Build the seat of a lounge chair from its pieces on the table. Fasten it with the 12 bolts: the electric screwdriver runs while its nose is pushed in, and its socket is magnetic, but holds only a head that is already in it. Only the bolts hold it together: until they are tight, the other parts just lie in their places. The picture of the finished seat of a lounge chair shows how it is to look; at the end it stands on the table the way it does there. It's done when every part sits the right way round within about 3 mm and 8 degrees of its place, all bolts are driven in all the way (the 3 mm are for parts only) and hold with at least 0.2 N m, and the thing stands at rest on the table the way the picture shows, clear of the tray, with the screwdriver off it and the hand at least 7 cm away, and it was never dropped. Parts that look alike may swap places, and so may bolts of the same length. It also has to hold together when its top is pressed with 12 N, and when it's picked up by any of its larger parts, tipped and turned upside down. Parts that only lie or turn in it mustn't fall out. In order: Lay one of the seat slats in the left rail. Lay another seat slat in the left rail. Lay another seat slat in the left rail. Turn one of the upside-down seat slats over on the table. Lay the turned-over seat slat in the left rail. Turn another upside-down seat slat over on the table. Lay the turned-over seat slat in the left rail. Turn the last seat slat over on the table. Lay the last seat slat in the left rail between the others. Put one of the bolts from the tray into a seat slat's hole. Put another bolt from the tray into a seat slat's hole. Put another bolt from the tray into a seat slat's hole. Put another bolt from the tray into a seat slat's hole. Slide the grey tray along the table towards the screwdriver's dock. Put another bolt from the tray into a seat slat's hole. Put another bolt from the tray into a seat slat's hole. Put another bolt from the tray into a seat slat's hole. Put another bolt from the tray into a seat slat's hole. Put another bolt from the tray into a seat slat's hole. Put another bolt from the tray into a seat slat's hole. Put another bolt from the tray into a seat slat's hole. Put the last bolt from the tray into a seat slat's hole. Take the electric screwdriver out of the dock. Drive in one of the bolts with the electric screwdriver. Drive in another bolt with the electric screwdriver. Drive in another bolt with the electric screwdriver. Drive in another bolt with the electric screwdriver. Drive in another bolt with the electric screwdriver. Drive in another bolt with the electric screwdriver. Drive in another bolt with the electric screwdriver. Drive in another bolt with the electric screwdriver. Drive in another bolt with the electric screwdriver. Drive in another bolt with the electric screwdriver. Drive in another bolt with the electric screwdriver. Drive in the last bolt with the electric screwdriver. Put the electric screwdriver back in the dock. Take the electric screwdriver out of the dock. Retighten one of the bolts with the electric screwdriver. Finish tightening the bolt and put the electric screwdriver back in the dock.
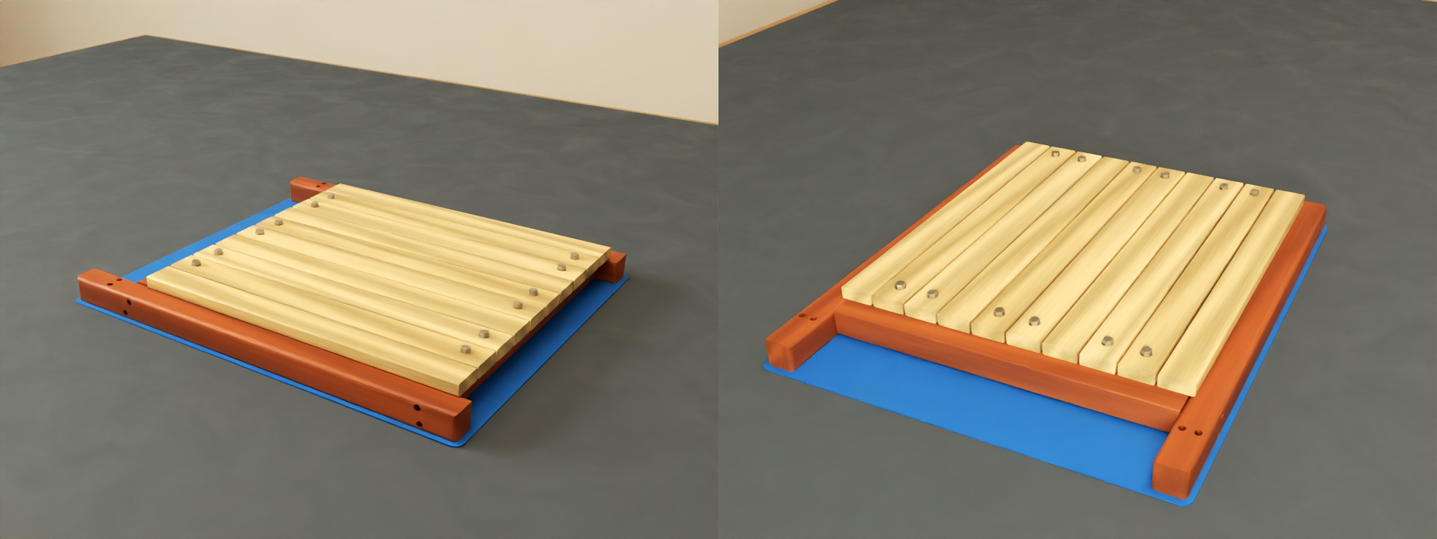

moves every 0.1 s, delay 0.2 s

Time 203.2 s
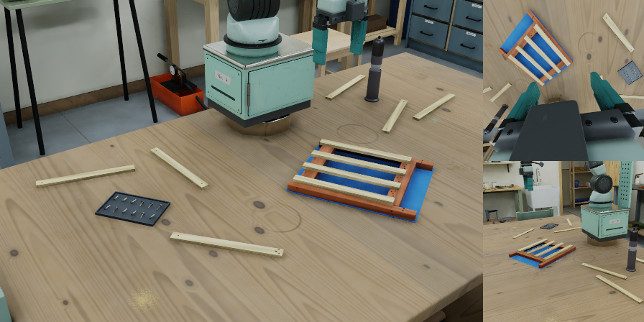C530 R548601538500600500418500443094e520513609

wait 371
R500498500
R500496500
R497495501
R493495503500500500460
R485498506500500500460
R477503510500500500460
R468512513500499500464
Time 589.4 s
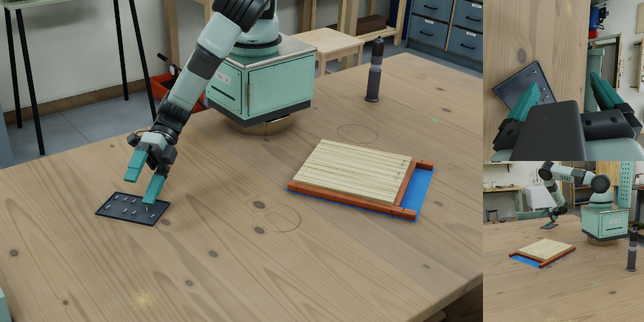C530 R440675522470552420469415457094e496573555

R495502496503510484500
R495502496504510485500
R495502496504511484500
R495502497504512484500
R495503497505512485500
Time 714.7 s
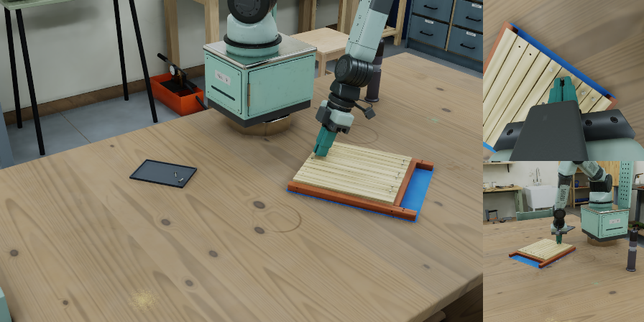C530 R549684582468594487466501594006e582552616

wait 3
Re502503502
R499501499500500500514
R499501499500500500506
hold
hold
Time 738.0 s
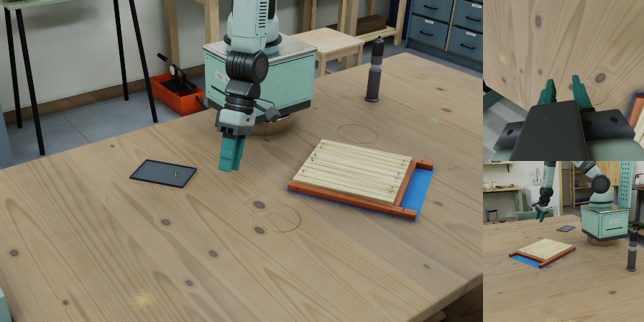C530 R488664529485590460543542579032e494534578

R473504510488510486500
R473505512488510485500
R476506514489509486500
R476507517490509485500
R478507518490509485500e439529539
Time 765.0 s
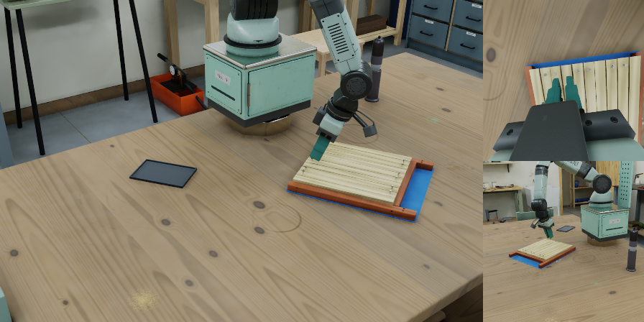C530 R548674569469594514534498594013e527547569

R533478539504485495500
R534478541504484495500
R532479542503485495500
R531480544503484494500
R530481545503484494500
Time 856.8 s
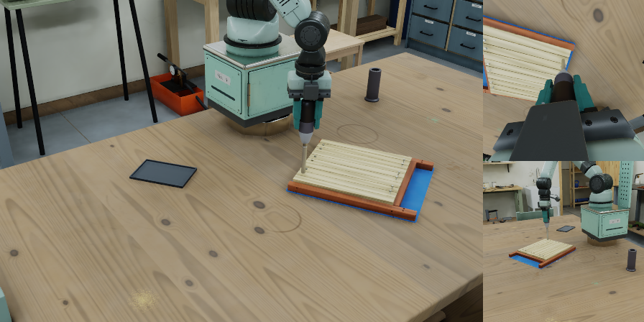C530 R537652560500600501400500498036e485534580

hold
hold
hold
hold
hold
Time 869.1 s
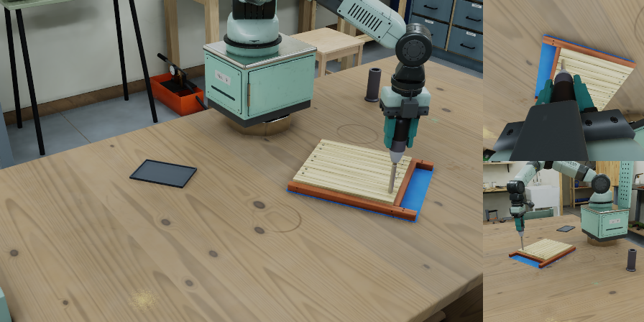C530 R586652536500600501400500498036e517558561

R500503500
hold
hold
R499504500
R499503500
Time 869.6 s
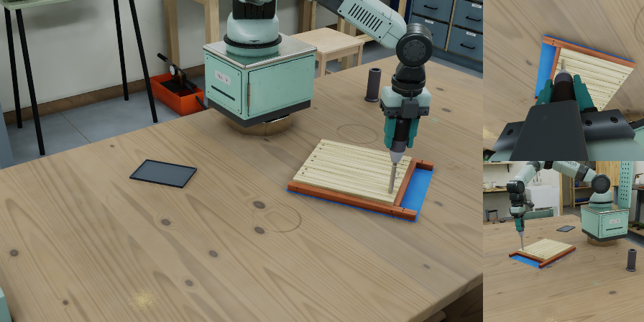C530 R586652536500600501400500498036e517558561

hold
hold
hold
R499504500
hold
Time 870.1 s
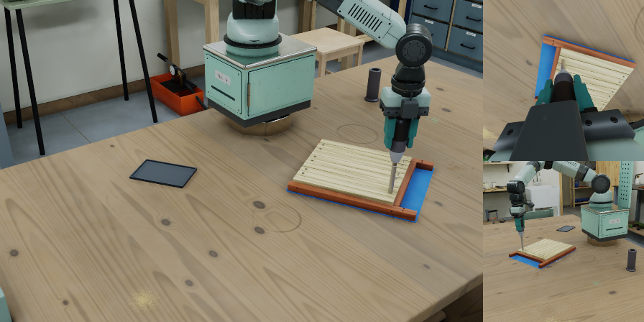C530 R586652536500600501400500498036e517558561

R499503500
hold
hold
R500503500
hold
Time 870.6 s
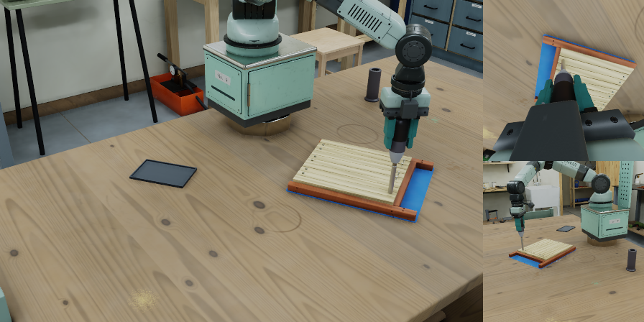C530 R586652536500600501400500498036e517558561

hold
R499503500
hold
hold
hold
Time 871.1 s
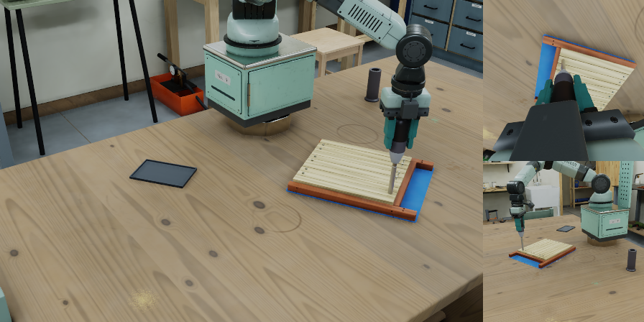C530 R586653536500600501400500498036e517558560

R499503500
hold
hold
hold
R500503500
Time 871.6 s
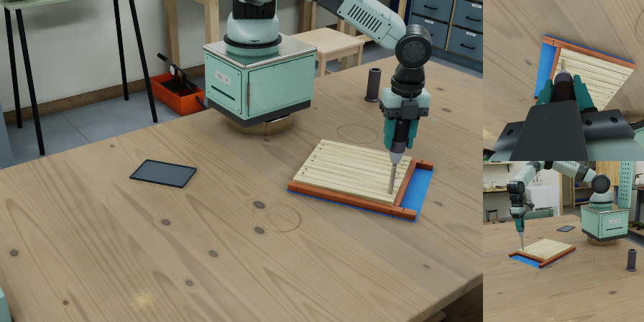C530 R586653536500600501400500498036e517558560

hold
Re496508496
R499503500
hold
hold
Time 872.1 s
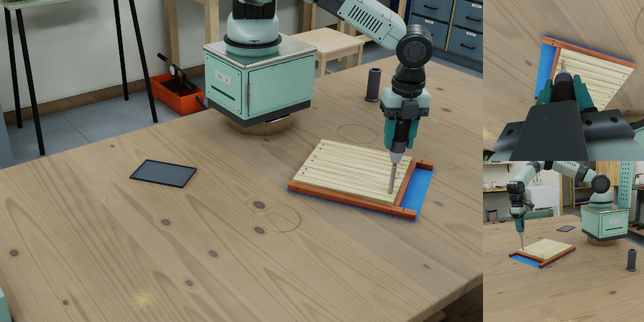C530 R586653536500600501400500498036e516560560

hold
hold
hold
hold
hold
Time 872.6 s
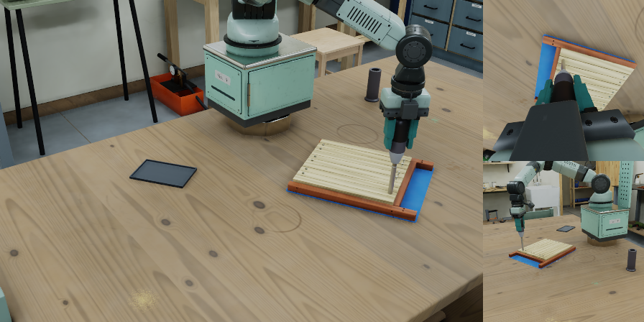C530 R586653536500600501400500498036e516560560

hold
hold
hold
hold
hold
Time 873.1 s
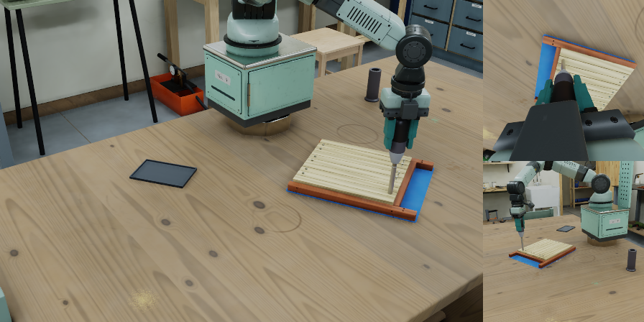C530 R586653536500600501400500498036e516560560

hold
hold
hold
R499502500
R499500500
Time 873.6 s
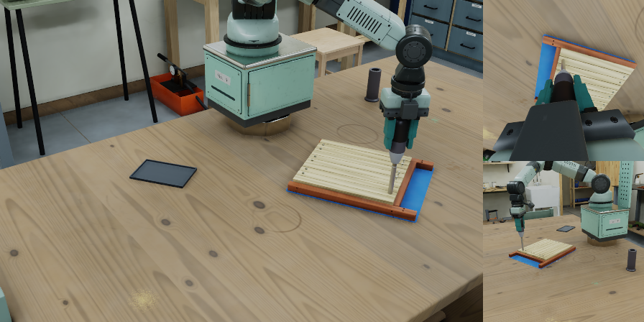C530 R586653536500600501400500498036e516560560

R500497502
R501494504
R503492507
R504489510
R504492509
R504496509
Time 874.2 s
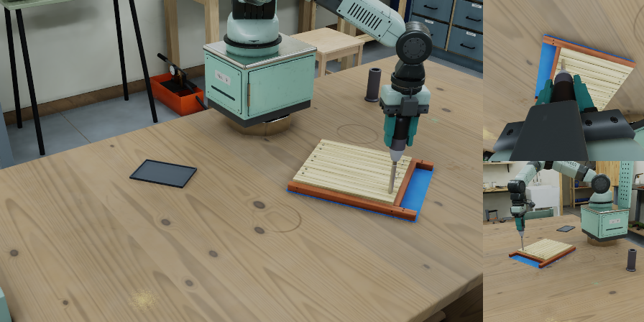C530 R587650538500600501400500498036e516557561

R503499507
R502500504
hold
hold
hold
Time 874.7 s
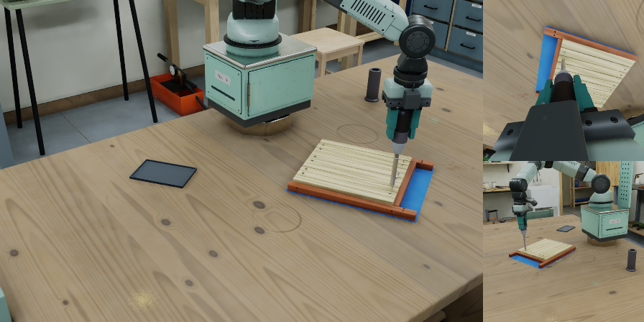C530 R588649542500600501400500498036e517556561

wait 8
R500500500
R501502500
R501504500
R500504500
hold
hold
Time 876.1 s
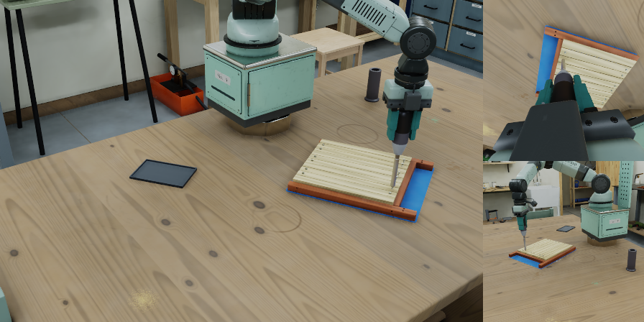C530 R588650542500600501400500498036e517557561

R500503500
R500504500
hold
hold
hold
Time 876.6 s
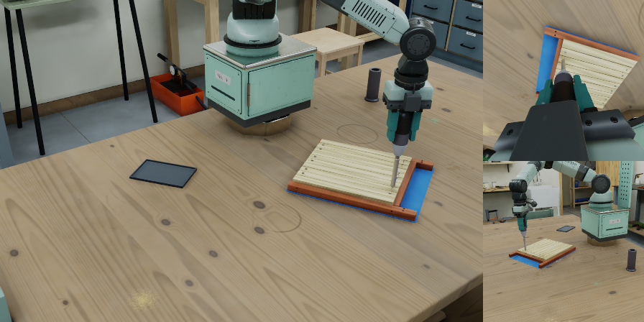C530 R589651542500600501400500498036e517557561

hold
hold
R499503500
hold
hold
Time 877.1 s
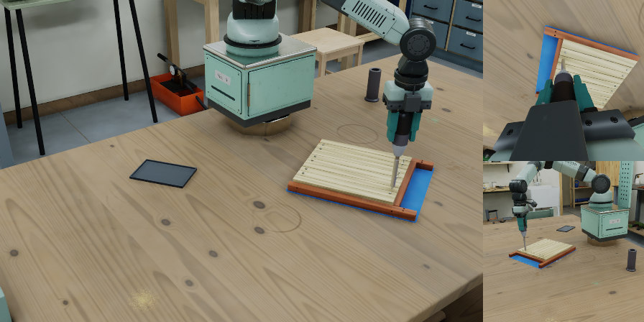C530 R588651542500600501400500498036e517557561

hold
hold
hold
hold
hold
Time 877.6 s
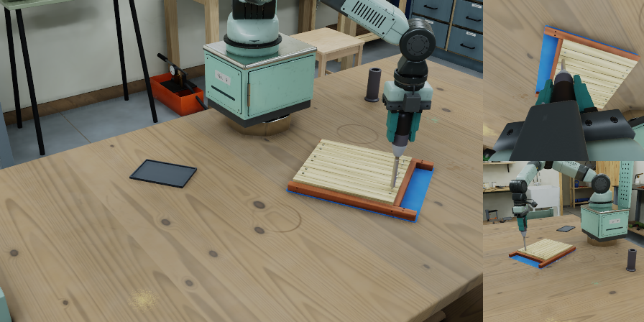C530 R588651542500600501400500498036e517557561

hold
hold
R499503500
R499504500
hold
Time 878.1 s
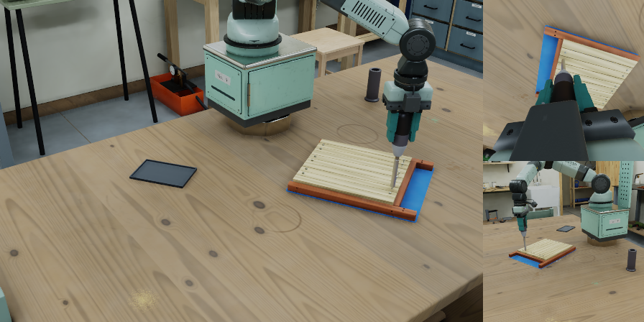C530 R588651542500600501400500498036e517557561

R499503500500500500500
hold
hold
hold
R500504500
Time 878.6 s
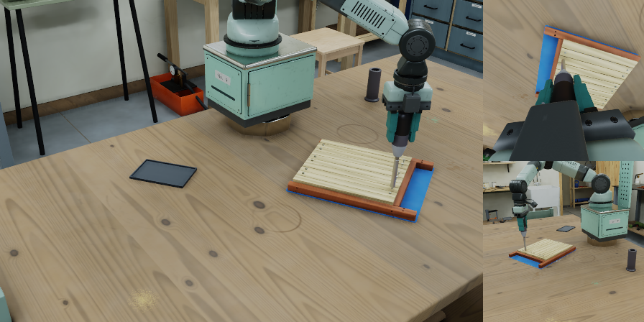C530 R588651541500600501400500498036e517558561

hold
hold
R499503501
hold
hold
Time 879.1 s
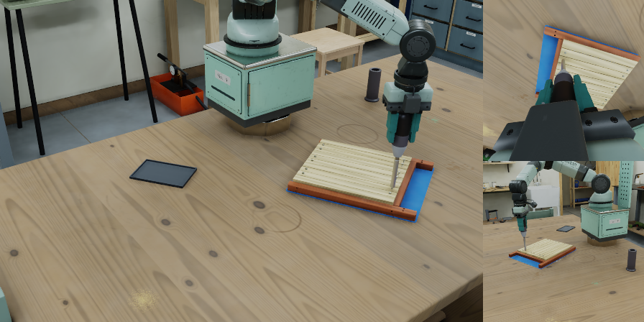C530 R588651541500600502400500498036e517558561

hold
R499504500
hold
hold
hold
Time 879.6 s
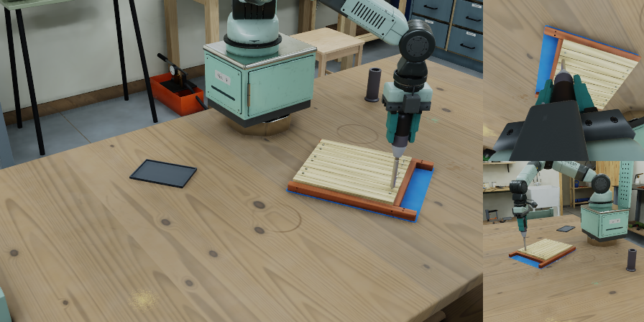C530 R588652542500600501400500498036e517558561

hold
hold
hold
R500504500
hold
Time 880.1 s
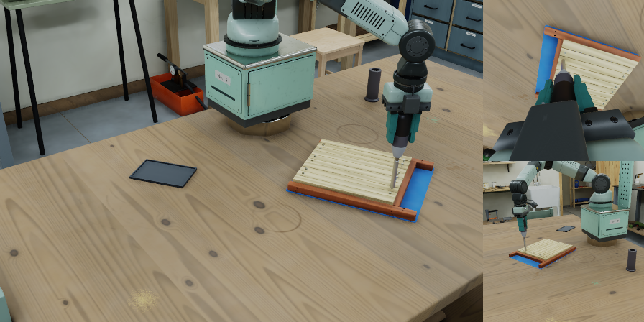C530 R588652542500600501400500498036e517558561

hold
hold
hold
hold
hold
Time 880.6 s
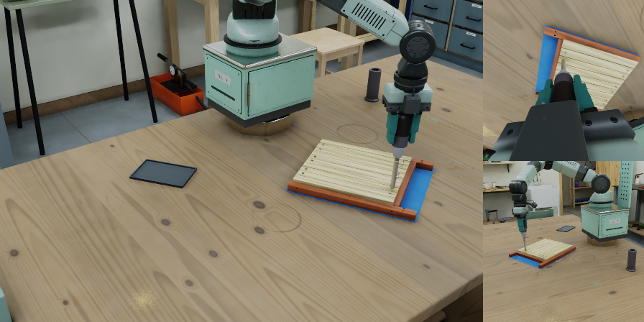C530 R588652541500600502400500498036e517558560

R499504501
hold
hold
hold
hold
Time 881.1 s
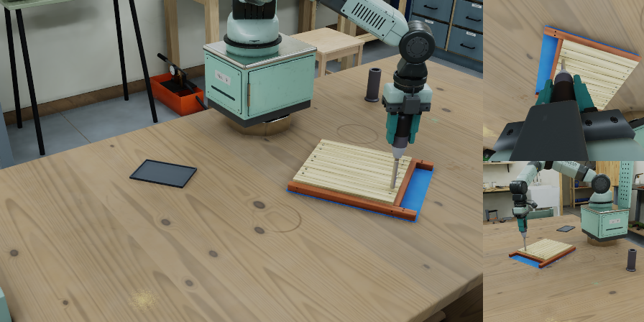C530 R588652542500600501400500498036e517558561

hold
hold
hold
R499504500
hold
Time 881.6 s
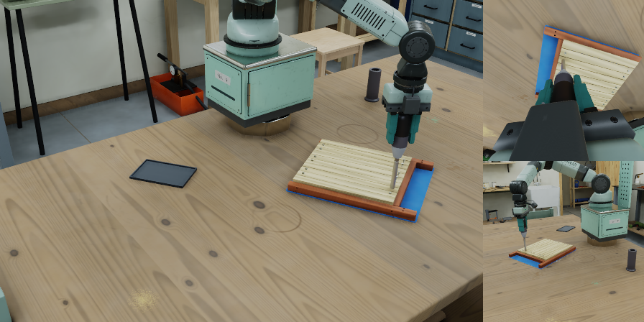C530 R588652542500600501400500498036e517558561

hold
hold
hold
hold
hold
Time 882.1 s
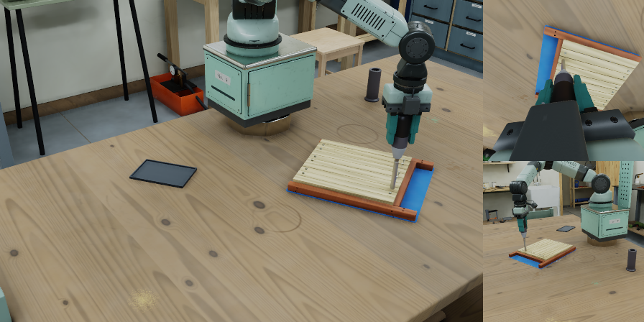C530 R588652542500600501400500498036e517558560

R500504500
hold
hold
R499503501
hold
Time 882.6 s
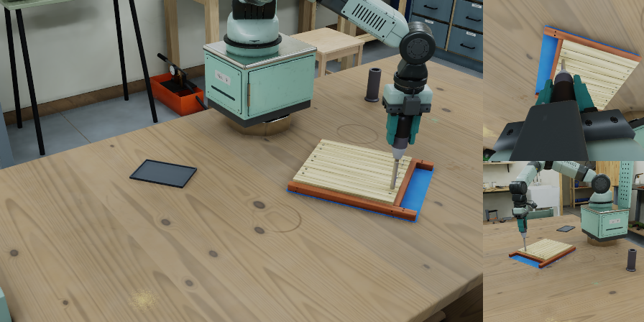C530 R588653541500600502400500498036e518558560

R499504501
hold
R499503500
hold
hold
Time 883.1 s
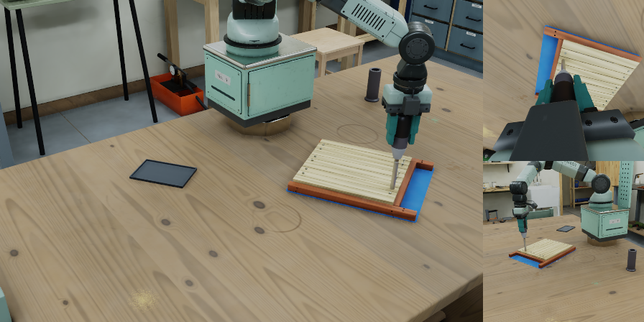C530 R588653542500600501400500498036e517558560

hold
hold
hold
hold
hold
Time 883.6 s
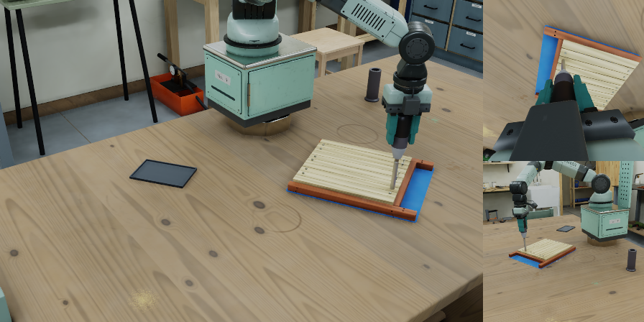C530 R588653542500600501400500498036e517558560

hold
hold
hold
hold
hold
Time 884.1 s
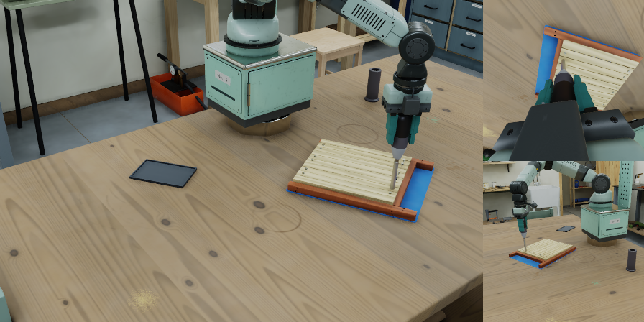C530 R588653542500600501400500498036e517558560

hold
hold
hold
hold
hold
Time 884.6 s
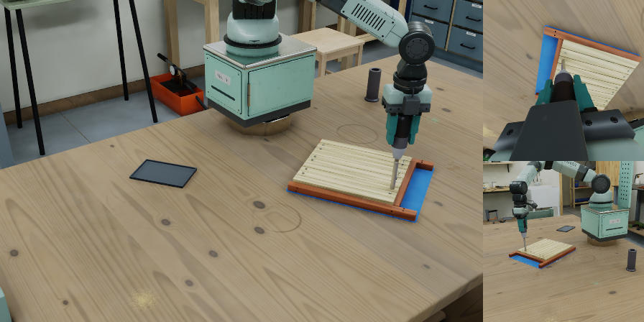C530 R588653542500600501400500498036e517558560

hold
hold
hold
hold
hold
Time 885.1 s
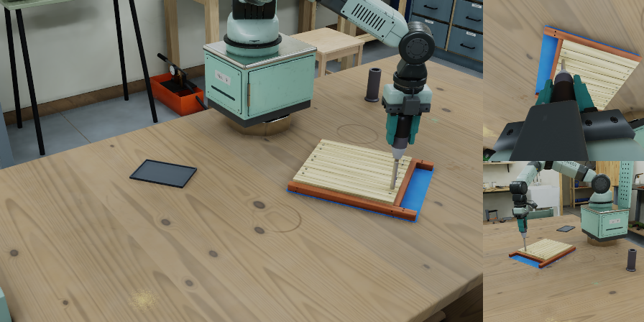C530 R588653542500600501400500498036e517558560

hold
R499502500
R500500501
R501497503
R502494507
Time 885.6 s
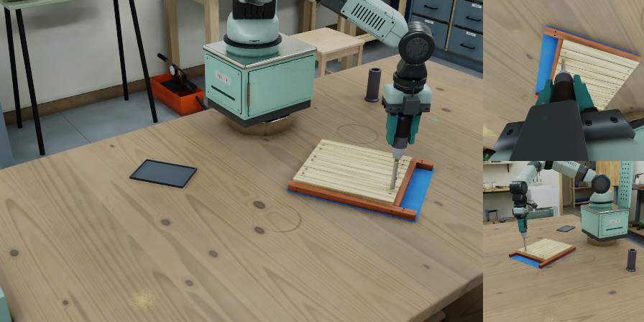C530 R588652542500600501400500498036e517558560

R505491513
R509488520
R509492520
R509496519
R506500514
